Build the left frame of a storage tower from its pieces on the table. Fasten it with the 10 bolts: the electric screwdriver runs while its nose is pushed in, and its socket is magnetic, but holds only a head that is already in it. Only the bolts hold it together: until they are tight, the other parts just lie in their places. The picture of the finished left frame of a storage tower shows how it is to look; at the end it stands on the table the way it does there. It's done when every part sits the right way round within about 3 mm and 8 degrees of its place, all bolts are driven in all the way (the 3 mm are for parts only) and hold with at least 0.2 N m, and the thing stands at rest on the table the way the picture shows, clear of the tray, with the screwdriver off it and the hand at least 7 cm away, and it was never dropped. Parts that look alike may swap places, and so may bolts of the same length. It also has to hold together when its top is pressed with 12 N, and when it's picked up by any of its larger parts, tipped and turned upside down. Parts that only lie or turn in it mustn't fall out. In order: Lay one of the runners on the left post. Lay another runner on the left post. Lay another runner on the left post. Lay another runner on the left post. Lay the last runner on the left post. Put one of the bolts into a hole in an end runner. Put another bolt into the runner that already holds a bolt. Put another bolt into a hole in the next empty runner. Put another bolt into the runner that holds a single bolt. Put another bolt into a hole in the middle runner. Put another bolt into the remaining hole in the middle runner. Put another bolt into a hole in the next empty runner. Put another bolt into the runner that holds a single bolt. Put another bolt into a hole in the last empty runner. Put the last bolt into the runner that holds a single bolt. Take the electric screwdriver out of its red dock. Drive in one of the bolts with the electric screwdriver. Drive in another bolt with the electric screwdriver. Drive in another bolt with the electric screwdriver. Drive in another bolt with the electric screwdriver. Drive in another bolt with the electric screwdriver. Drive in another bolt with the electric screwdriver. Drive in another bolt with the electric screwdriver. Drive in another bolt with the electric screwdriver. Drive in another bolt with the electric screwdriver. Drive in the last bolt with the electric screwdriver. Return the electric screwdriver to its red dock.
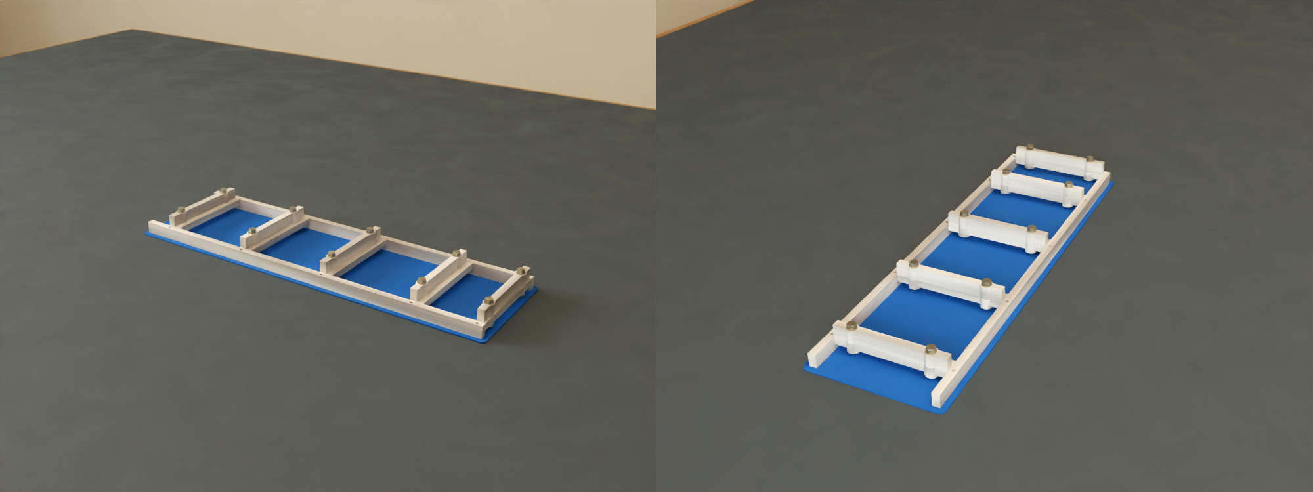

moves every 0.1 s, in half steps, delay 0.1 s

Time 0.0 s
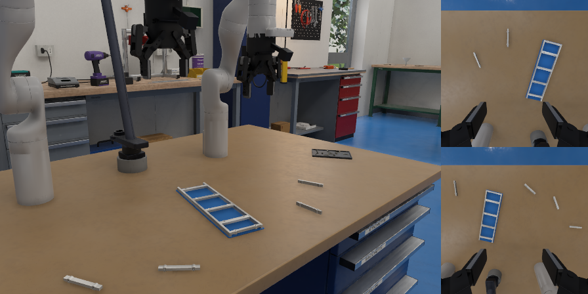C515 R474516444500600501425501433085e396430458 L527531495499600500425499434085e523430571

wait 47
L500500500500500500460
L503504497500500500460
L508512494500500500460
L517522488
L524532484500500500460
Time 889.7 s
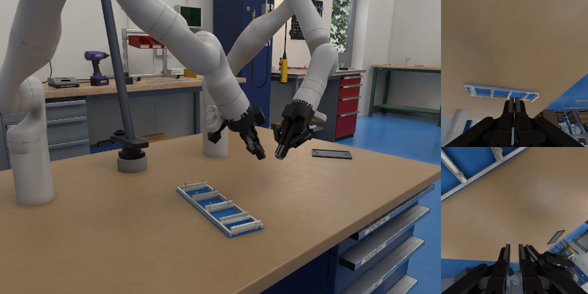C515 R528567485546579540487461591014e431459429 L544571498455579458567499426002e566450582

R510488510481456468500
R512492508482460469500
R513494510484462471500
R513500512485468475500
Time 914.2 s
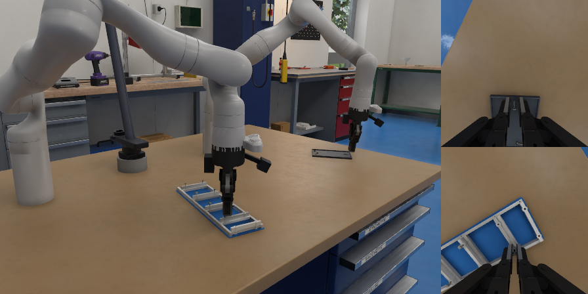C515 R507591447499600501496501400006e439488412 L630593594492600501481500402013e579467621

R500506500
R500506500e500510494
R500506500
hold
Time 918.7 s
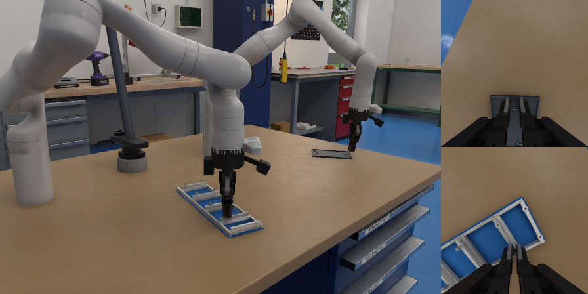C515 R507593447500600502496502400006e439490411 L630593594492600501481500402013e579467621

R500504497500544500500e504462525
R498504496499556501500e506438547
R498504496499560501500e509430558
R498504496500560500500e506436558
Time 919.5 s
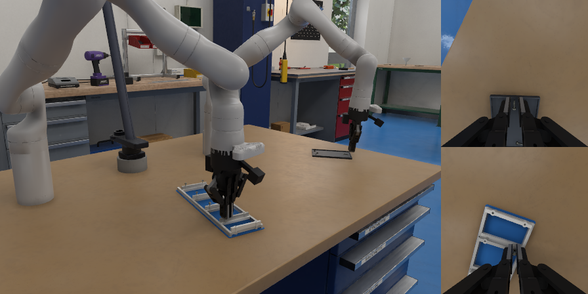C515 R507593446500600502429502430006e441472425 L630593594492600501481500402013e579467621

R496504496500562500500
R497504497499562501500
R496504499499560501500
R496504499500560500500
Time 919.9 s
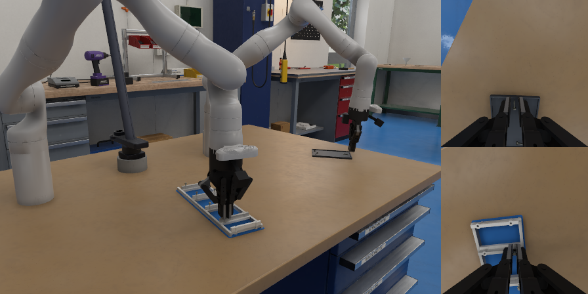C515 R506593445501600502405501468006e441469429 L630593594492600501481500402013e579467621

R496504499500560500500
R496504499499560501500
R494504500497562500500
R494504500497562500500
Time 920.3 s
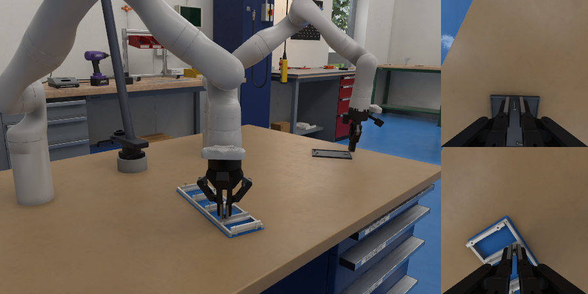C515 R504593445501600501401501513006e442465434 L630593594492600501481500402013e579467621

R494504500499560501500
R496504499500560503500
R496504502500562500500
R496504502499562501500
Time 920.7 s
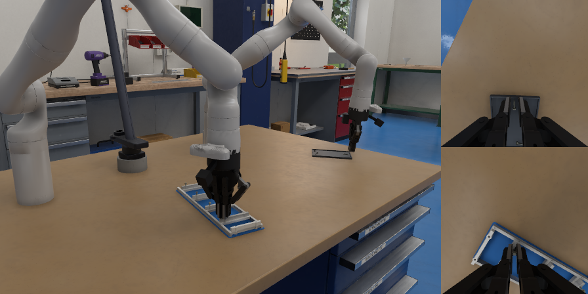C515 R503593445501600500416501555006e443463439 L630593594492600501481500402013e579467621

R496504502499560501500
R497504503500560500500
R497504503500560500500
R497504503499562501500
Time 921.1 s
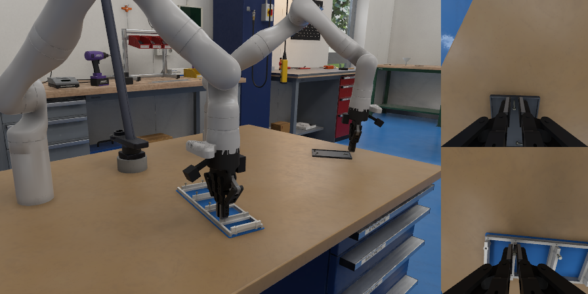C515 R502593446502600500449501586006e444460445 L630593594492600501481500402013e579467621

R499504504499562501500
R499504504499560501500
R499504504500560500500
R499504504500560500500
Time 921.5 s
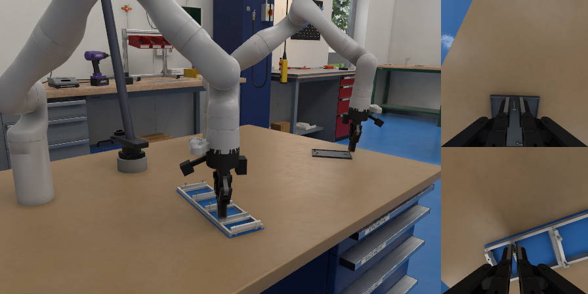C515 R502593447501600499492501600006e446459451 L630593594492600501481500402013e579467621

R499504504500562500500
R500504503499562501500
R500504503499560501500
R500504503500560500500
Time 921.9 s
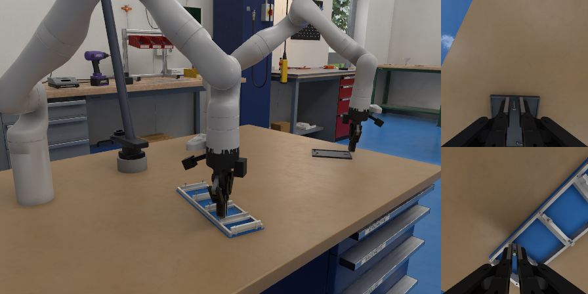C515 R502593448500600499537501593006e447458456 L630593594492600501481500402013e579467621

R500504503500560500500
R502504504499562501500
R503504503499562501500
R503504503500560500500
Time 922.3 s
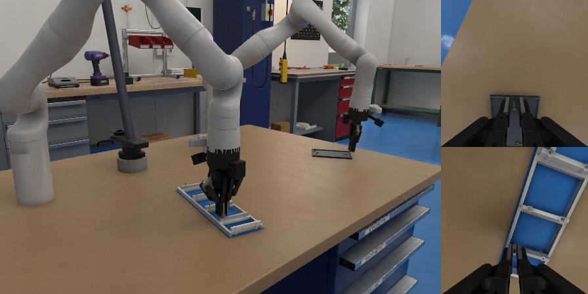C515 R503593449500600499574501567006e449458462 L630593594492600501481500402013e579467621

R503504503500560500500
R503504503500560500500
R503504503500560500500
R503504503500560500500
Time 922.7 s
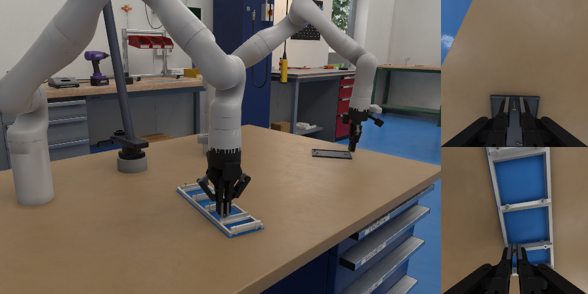C515 R504593450499600499596501529006e450458467 L630593594492600501481500402013e579467621

R504504501499562501500
R504504501499562501500
R504504501500560500500
R503504500500560500500
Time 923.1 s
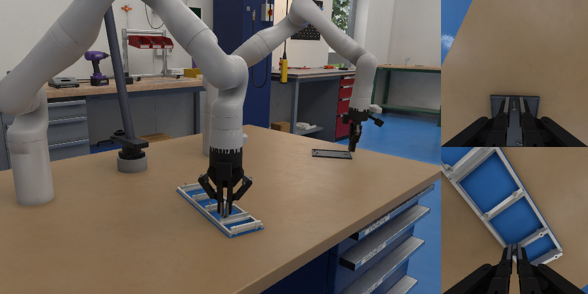C515 R505593450498600500599502483006e452459472 L630593594492600501481500402013e579467621

R503504500500560500500
R503504500500560500500
R504504498500560500500
R504504498499560501500
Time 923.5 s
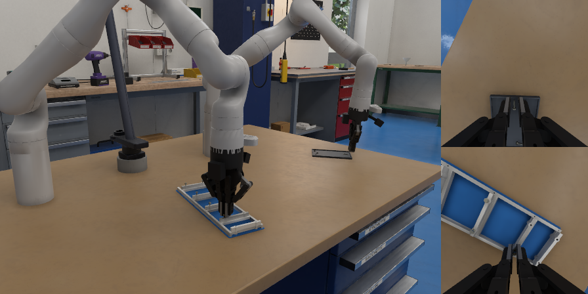C515 R506593450499600501581501442006e454460477 L630593594492600501481500402013e579467621

R503504497499560501500
R501504499500562500500
R500504497500562500500
R500504497500560500500
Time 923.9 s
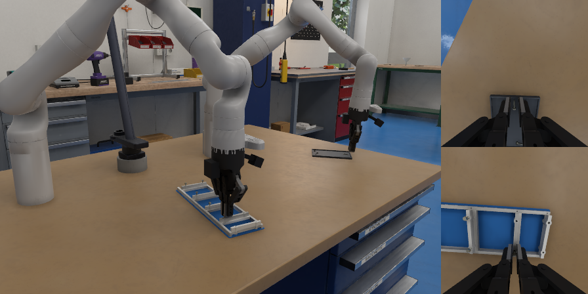C515 R507593449499600501548502412006e456462481 L630593594492600501481500402013e579467621

R500504497500560500500
R500504497499560501500
R500504497499560501500
R500502497500560500500
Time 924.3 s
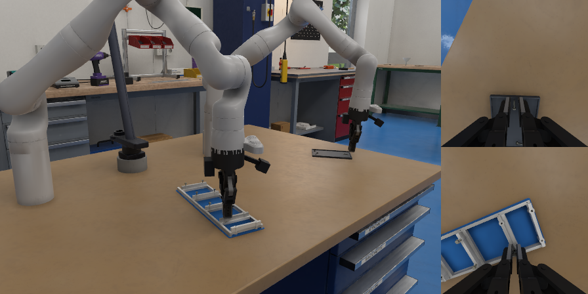C515 R507593448499600502504502400006e458464486 L630593594492600501481500402013e579467621

R498502496500562500500
R500502497499558501500
R499502499499546501500
R499502499500532500500
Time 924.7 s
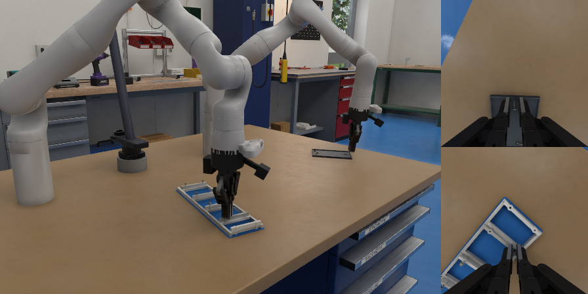C515 R507593446500600502461502408006e459466490 L630593594492600501481500402013e579467621

R499502499500518500500
hold
hold
hold
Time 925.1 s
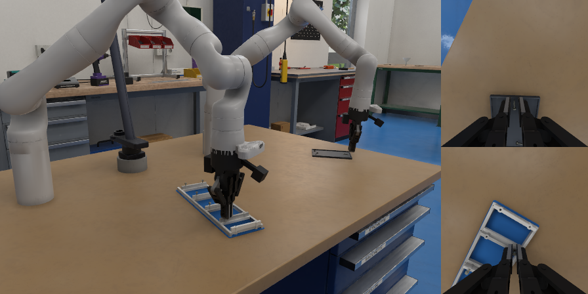C515 R507593446500600502447502415006e460467491 L630593594492600501481500402013e579467621

hold
hold
hold
hold
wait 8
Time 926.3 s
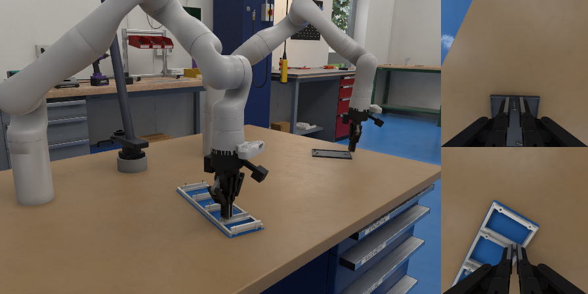C515 R507593446500600502447502415006e460467491 L630593594492600501481500402013e579467621

hold
hold
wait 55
L494502500
L486506503500498500500
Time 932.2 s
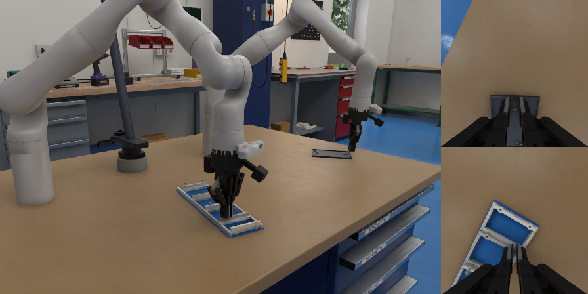C515 R507593446500600502447502415006e460467491 L630593594492600501481500402013e579467621

L476506505500496500500
L469506507499496499500
L470504502499496499500
L476502505500496500500
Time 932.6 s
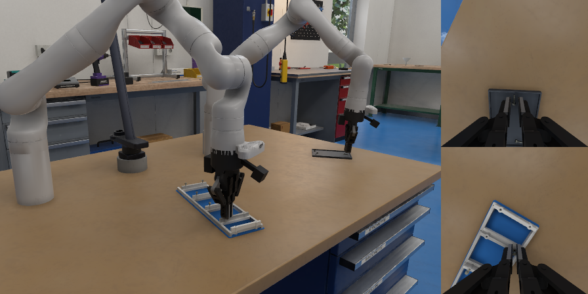C515 R507593446500600502447502415006e460467491 L625594595493600501483499402013e577465622

L487498502
L494500503
hold
hold
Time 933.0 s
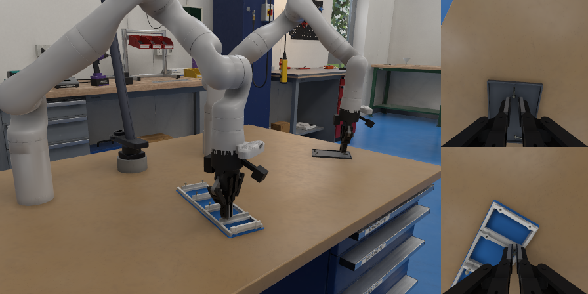C515 R507593446500600502447502415006e460467491 L622594595493600501484500401013e575463622

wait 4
L500502500
L501504501
L501506501
L503508500
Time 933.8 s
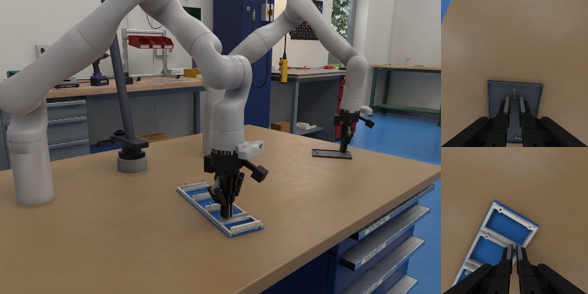C515 R507593446500600502447502415006e460467491 L622595595492600501484499401013e575464622

L501508499
L500508500
L499506501
L499508501
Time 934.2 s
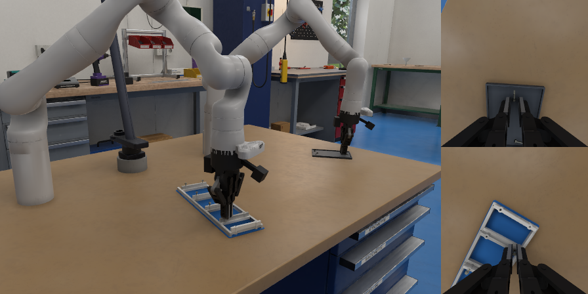C515 R507593446500600502447502415006e460467491 L623596595492600501484499401013e576465622

L500508500
R500500500 L500500500
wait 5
L500500500500500500493
L501500501500500500493
L501500501500500500493
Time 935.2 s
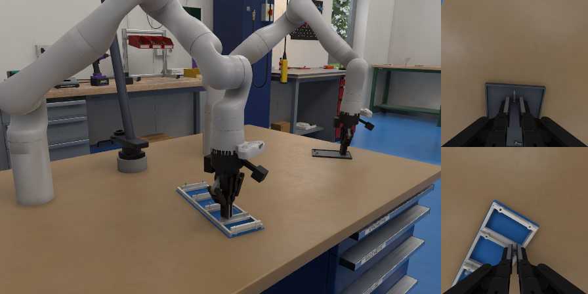C515 R507593446500600502447501415006e460467492 L622597595492600501484499401013e576465622

L500500500500500500487
hold
hold
hold
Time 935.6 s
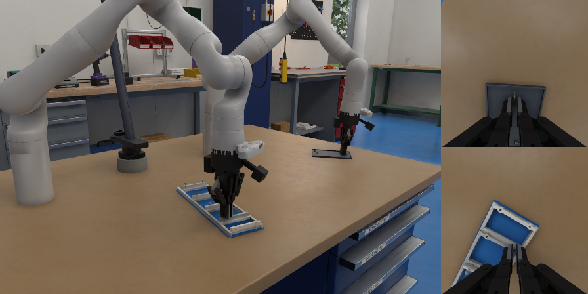C515 R507593446500600502447501415006e460467492 L622597595492600501484499401006e576465622

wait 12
L496498502
L493498502
L489498503
L486500503
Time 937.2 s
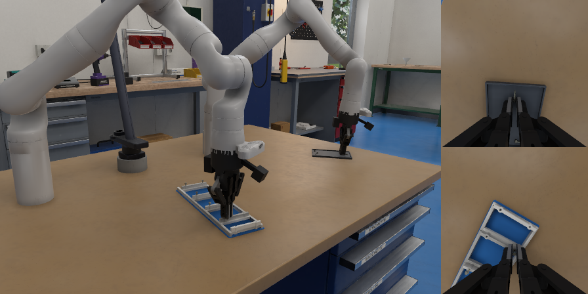C515 R507593446500600502447501415006e460467492 L622596596493600501484500401006e576464622

L490502502
hold
hold
L500502500499500501515
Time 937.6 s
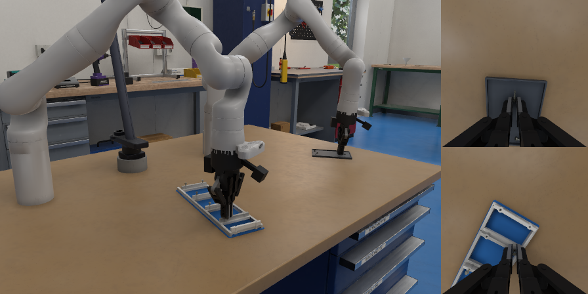C515 R507593446500600502447501415006e460467492 L620596596493600501484500401006e575463623

L500502500500500500506
L499500501500500500500
hold
L500500500
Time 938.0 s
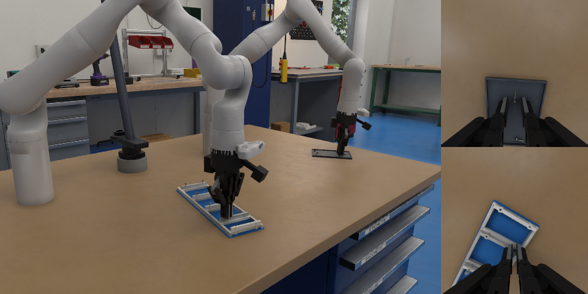C515 R507593446500600502447501415006e460467492 L620597596492600501484499401021e575464623

hold
hold
L500494500
L500488500
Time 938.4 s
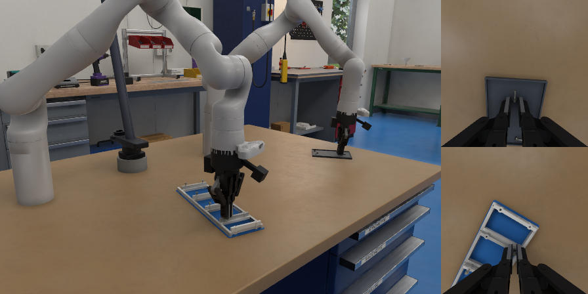C515 R507593446500600502447501415006e460467492 L620597596492600500484499401012e575464623

L501482501
L501486501500500500497
L506490500
L510496498500500497500
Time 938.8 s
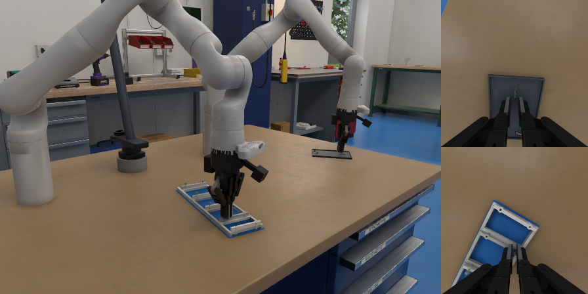C515 R507593446500600502447501415006e460467492 L620594596492600500484499401012e574462623

L523500496498500493500
L531502493500500492500
L530502495500500492500
L520502494498500493500
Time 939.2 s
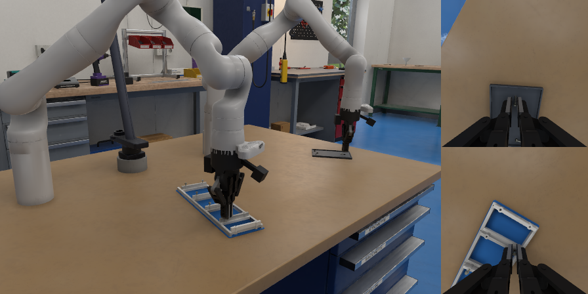C515 R507593446500600502447501415006e460467492 L625594595497600500484499401008e574462623

L511500500
L504500498
hold
hold
hold
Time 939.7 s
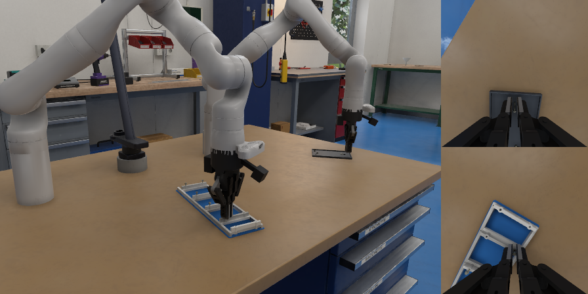C515 R507593446500600502447501415006e460467492 L627594595499600499484499401008e574463623

hold
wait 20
L497502500500502500500
L494502500
L490504502500504500500
